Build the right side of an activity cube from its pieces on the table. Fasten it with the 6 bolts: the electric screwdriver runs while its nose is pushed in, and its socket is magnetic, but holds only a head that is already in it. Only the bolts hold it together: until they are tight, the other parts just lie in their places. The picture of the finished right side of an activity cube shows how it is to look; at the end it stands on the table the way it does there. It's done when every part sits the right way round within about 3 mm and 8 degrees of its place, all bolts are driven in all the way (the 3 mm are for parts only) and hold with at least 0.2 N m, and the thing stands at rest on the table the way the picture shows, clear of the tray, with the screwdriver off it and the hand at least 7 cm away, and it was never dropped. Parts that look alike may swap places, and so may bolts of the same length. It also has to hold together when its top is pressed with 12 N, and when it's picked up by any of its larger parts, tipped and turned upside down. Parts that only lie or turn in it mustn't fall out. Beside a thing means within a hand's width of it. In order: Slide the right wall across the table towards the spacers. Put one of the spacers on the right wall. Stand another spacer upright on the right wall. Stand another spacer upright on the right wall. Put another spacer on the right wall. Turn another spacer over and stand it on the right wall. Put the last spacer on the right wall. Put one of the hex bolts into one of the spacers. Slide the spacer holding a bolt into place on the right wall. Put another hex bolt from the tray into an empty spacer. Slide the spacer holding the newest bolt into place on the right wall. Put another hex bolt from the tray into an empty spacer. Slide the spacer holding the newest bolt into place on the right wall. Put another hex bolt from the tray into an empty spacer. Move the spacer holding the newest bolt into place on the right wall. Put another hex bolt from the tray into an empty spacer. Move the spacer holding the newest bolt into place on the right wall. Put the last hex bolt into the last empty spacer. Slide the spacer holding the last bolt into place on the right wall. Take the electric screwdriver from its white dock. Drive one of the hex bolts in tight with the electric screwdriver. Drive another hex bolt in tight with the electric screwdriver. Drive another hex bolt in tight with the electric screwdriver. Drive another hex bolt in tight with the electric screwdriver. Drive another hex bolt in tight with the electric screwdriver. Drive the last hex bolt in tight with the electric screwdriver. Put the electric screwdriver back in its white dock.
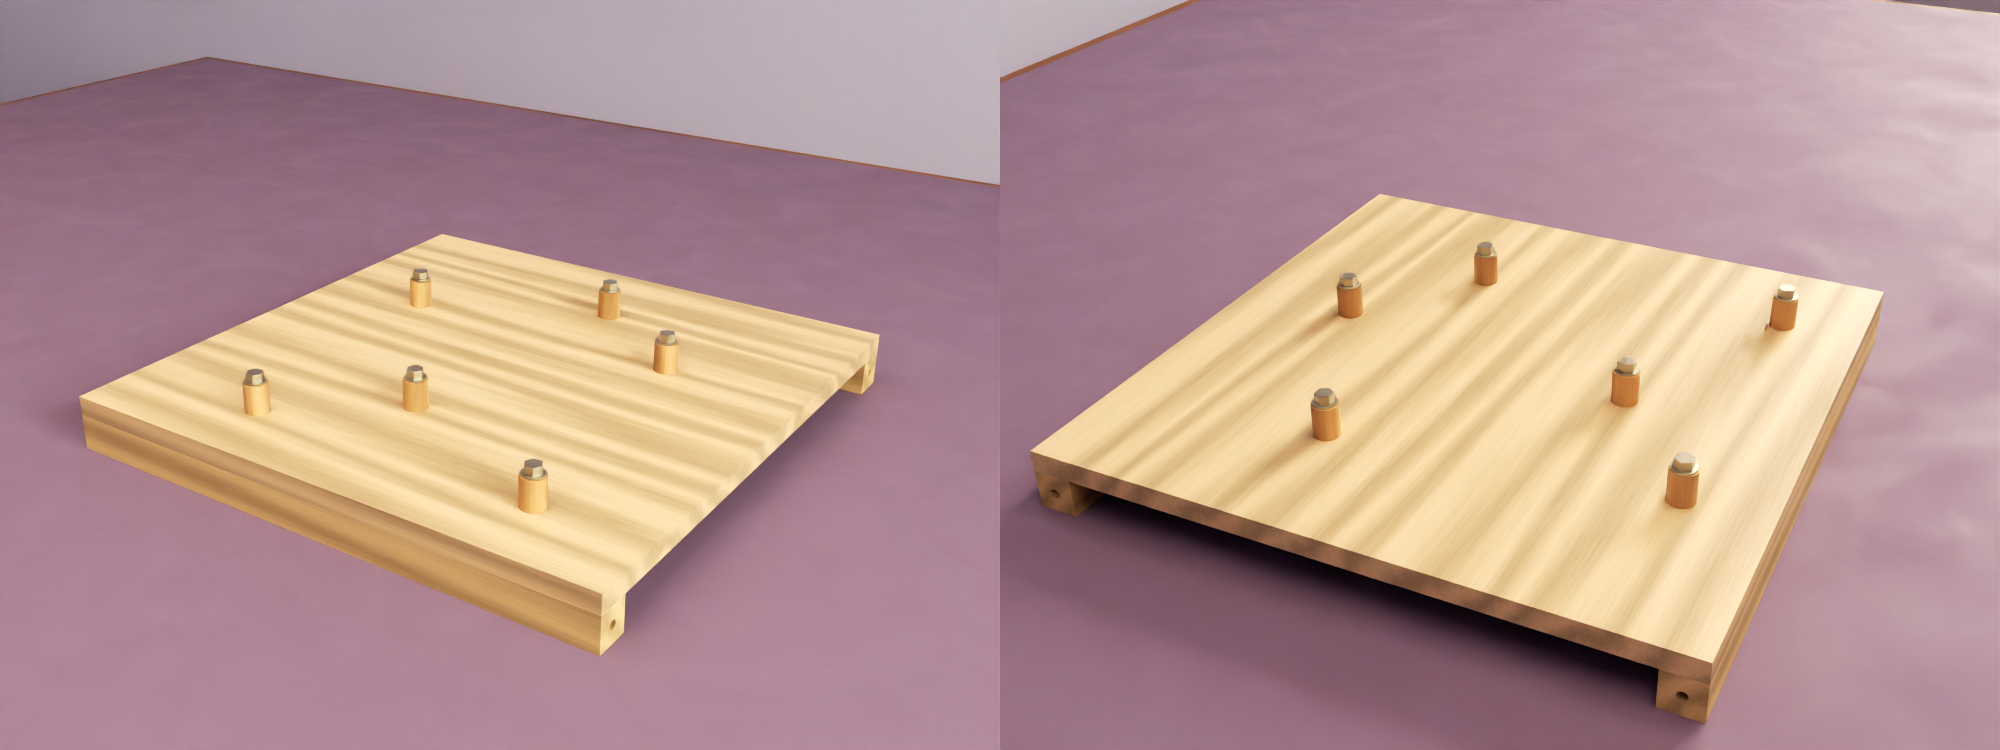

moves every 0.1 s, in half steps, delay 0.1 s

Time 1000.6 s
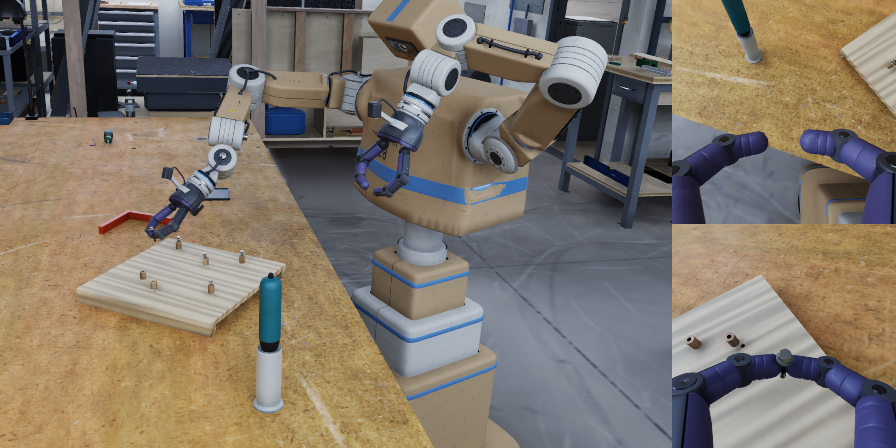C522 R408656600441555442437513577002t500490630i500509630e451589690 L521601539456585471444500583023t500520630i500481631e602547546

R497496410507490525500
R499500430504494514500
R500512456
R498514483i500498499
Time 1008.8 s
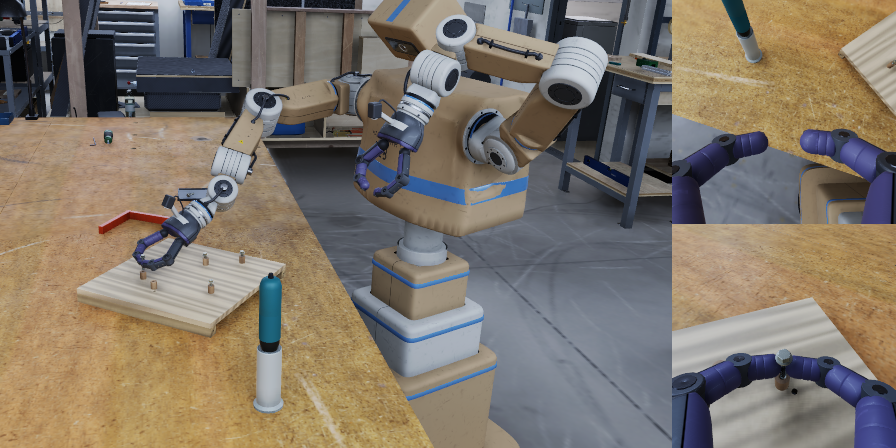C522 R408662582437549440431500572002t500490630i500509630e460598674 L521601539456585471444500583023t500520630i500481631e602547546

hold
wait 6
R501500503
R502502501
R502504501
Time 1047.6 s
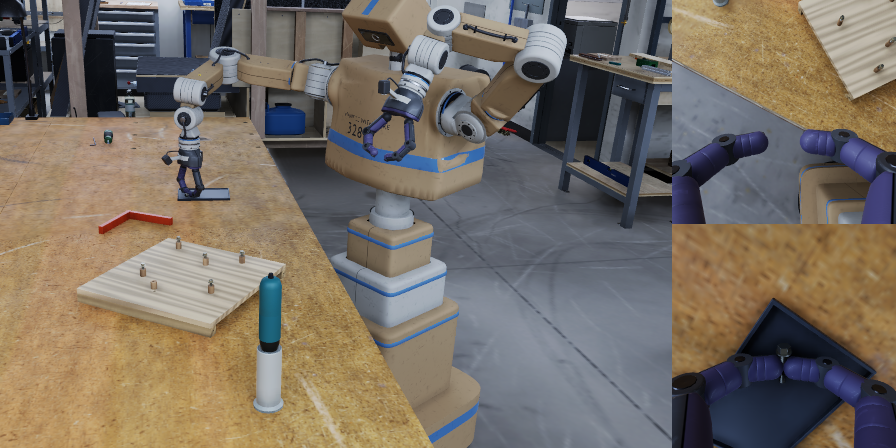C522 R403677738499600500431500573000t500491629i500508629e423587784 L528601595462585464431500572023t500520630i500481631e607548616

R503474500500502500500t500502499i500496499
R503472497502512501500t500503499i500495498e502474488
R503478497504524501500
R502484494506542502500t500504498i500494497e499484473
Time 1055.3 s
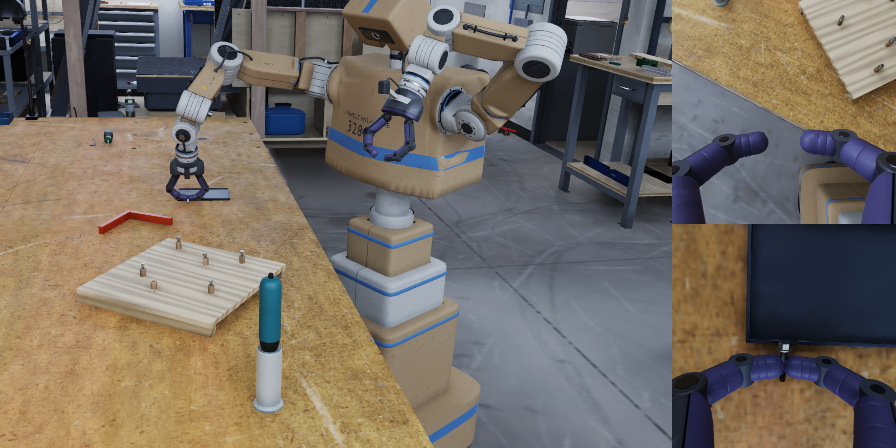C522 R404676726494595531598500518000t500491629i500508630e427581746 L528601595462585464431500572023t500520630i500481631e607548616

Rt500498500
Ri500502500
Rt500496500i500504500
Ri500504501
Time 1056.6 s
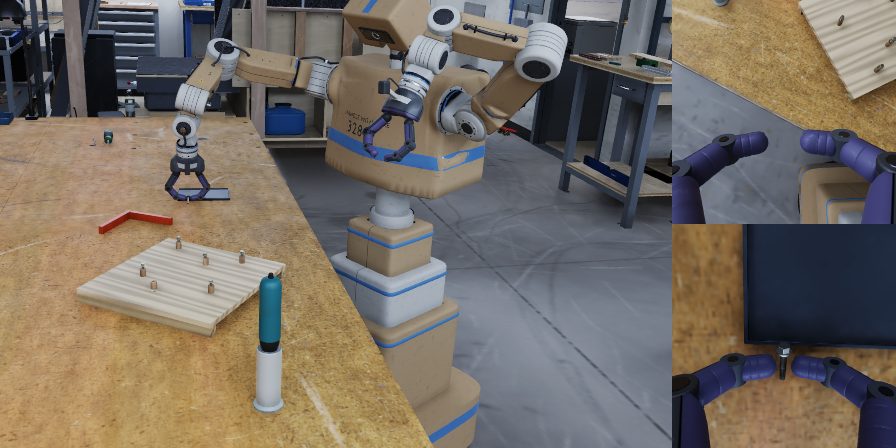C522 R404676726499599510598500518010t500486629i500513631e423580767 L528601595462585464431500572023t500520630i500481631e607548616

R500500503464502493500
R500498503475502495500
R500496500487500497500
R503498500
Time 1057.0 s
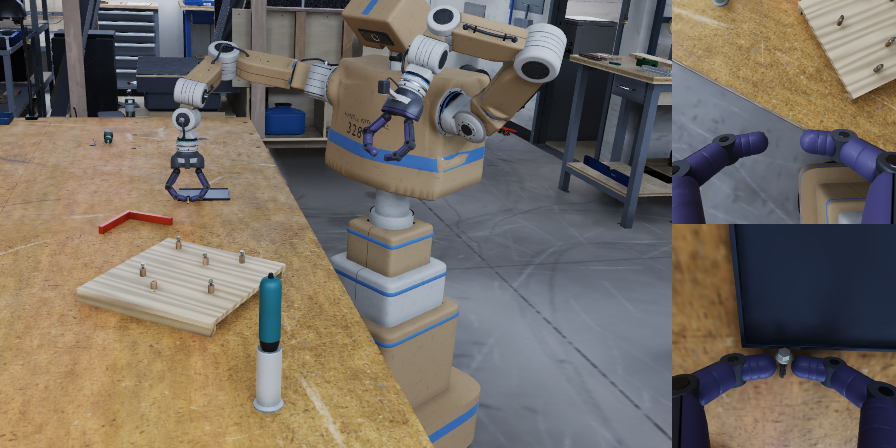C522 R404677725503599487598500517010t500486629i500513631e423584780 L528601596462585464431500572023t500520630i500481631e607548616

hold
hold
hold
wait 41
R503500500
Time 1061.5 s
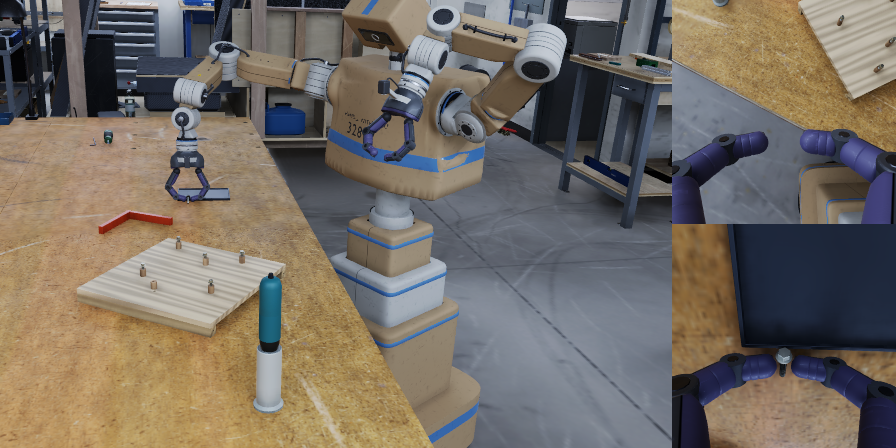C522 R404677725503599487598499518010t500486629i500513631e423584780 L528601595462585464431500572023t500520630i500481631e607548616

R503502500
R501502498
hold
hold
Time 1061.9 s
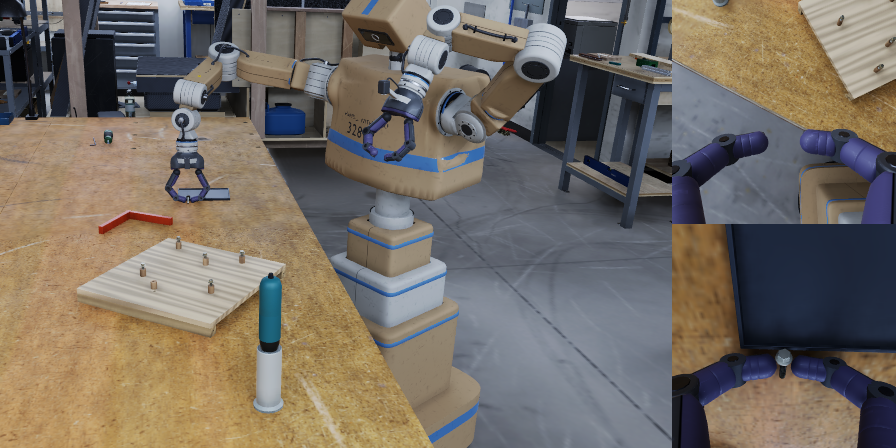C522 R404677725503599487598499518010t500487630i500513631e422584780 L528601595462585464431500572023t500520630i500481631e607548616

hold
Rt500500501
Ri500501501
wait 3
Rt500499500i500501500
hold
R503500500t500499501
R502502501i500502501
hold
R503502503
hold
Rt500501501i500499501
Rt500501500i500498499
Rt500503499i500495498
R502500501t500504498i500492496
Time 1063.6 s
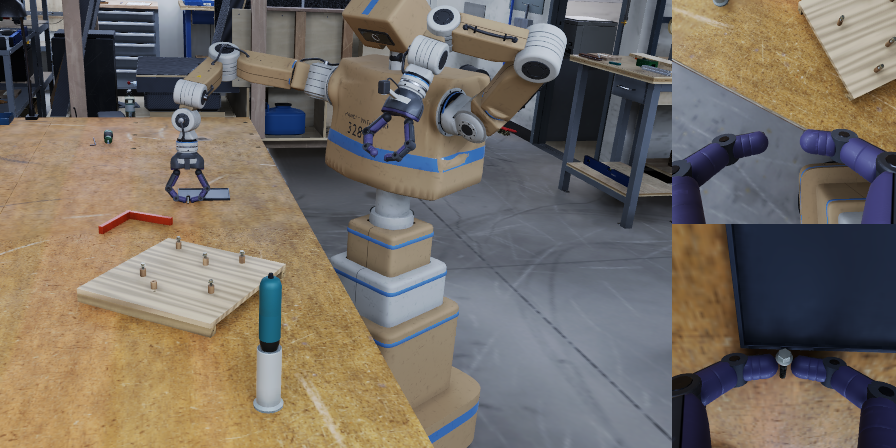C522 R404678725503599487598499518007t500488629i500511629e422585780 L528601595462585464431500572023t500520630i500481631e607548616

hold
Rt500503499i500495498
R504500501i500497500
Rt500502500i500498500
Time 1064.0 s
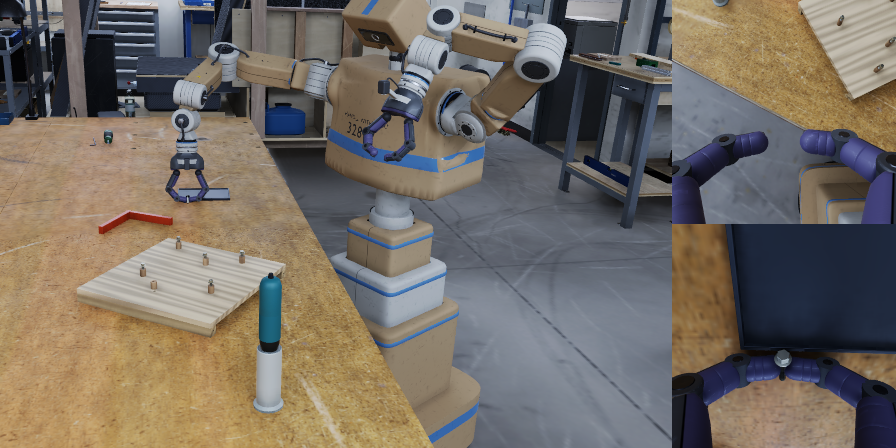C522 R404678725503599487598499518001t500490628i500508628e422585780 L528601595462585464431500572023t500520630i500481631e607548616

R502502501i500499500
Rt500501501i500500501
Ri500499500
Rt500502500i500496499
Rt500503499i500495498
hold
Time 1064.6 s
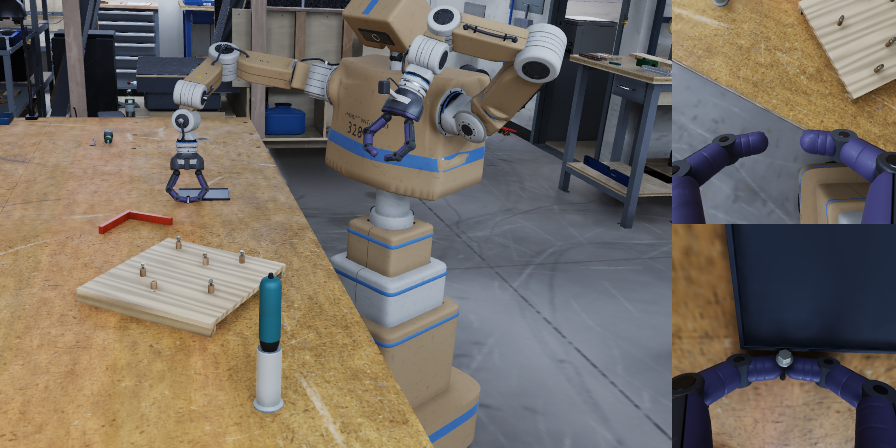C522 R404678725503599487598499518001t500491628i500508628e422585780 L528601595462585464431500572023t500520630i500481631e607548616

R503500503
Ri500495498
hold
Ri500495498
hold
Re497576513
Le496500499
Rt500503499e499542507
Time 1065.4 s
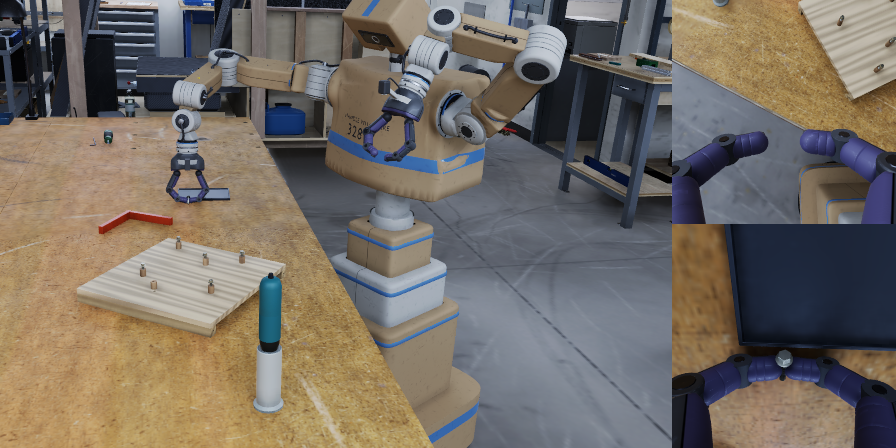C522 R405678725503599487598499518000t500491628i500508628e422593782 L528602595462585464431500572023t500520630i500481631e607549616

Ri500495498
Rt500504499
hold
hold
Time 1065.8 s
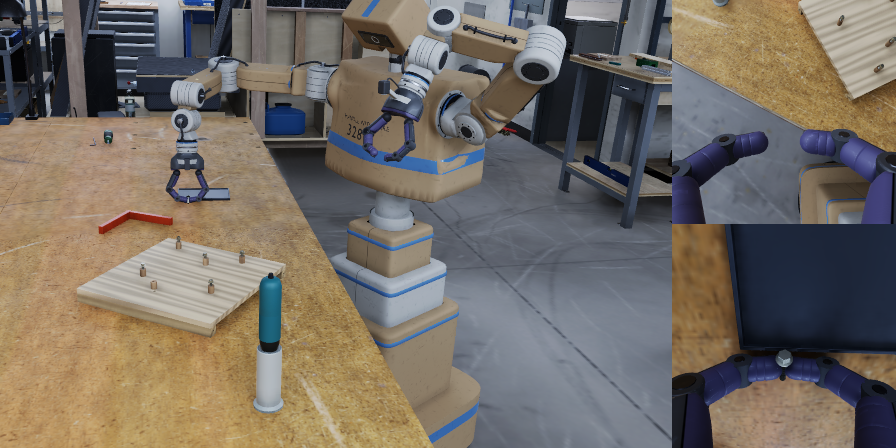C522 R404678725503599486598499518000t500491628i500508629e422594782 L528601595462585464431500572023t500520630i500481631e607549616

Ri500494498
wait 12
Ri500494497
Rt500503499i500495498
R502496501t500502500i500497499
R502488501t500501500
R503478500i500498499e501482498
R504468501i500498499 Le496500499
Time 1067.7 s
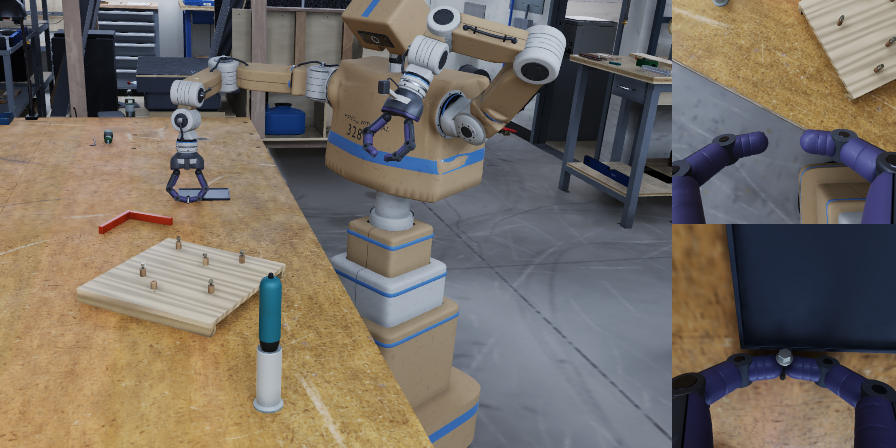C522 R404677725503599487598499518001t500491629i500508629e422592782 L528601595462585464431500572023t500520630i500481631e607550616

R504450501i500499499
R501434496499498502500e504454498
R501440490498492506500t500501500e506454492
R494440479498484512500e507450485
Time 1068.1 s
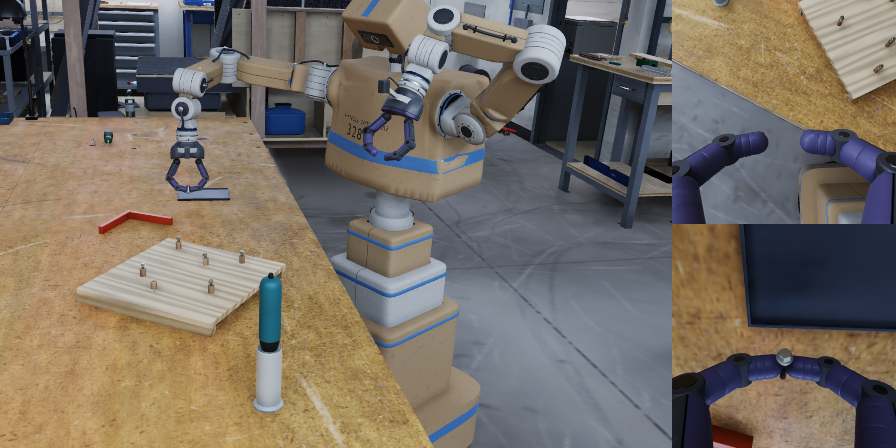C522 R404667724502599486598500519002t500491629i500509630e423584783 L528602596462585464431500572023t500520630i500481631e607550616

R490456463497474519500i500499500
R487476447495466525500
R486490442494462529500
R486494439497462531500i500498499
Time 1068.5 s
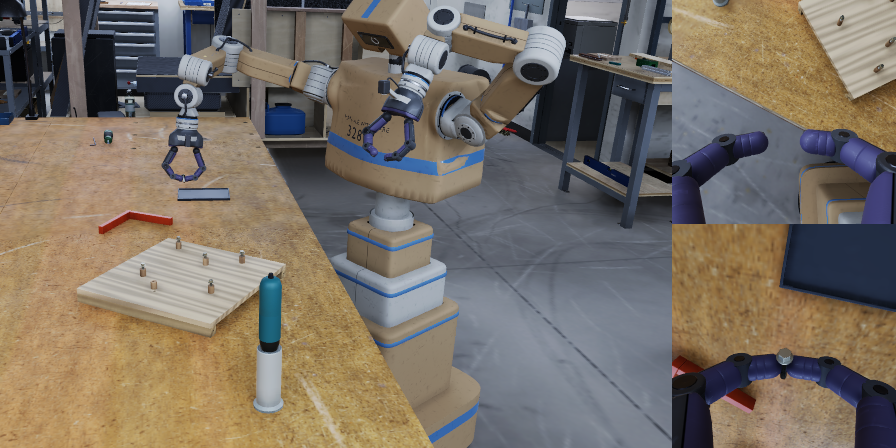C522 R401660715491598482591515538002t500490630i500509630e424579777 L528601595462585464431500572023t500520630i500481631e607549616

R486496439499460533500
R486496439500460534500
R486496439502462535500
R487496437503462534500
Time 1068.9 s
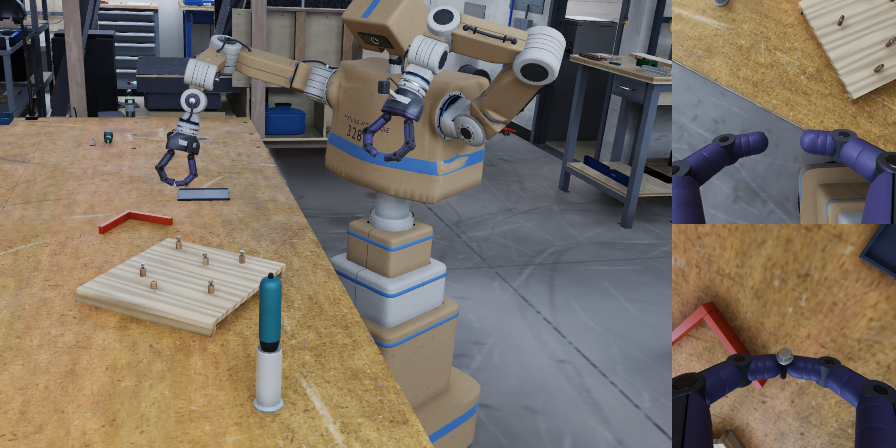C522 R397659702474594477571534562002t500490630i500509630e424578768 L528601595462585464431500572023t500520630i500481631e607549616

R486494439504462535500
R488492440506464536500
R487492437510464537500
R487494437510466537500
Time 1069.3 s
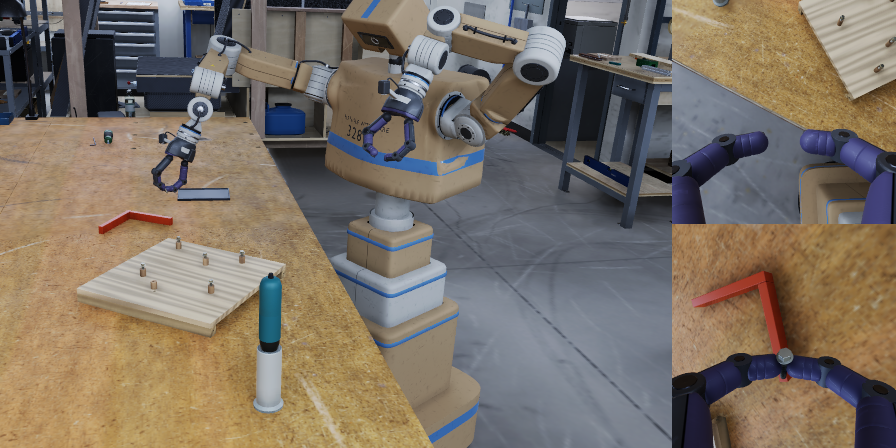C522 R394658689458587472542545579002t500490630i500509630e425577757 L528601595462585464431500572023t500520630i500481631e607549616

R489494436512466539500
R491496440513468537500
R491496440518470538500
R489494438518472538500
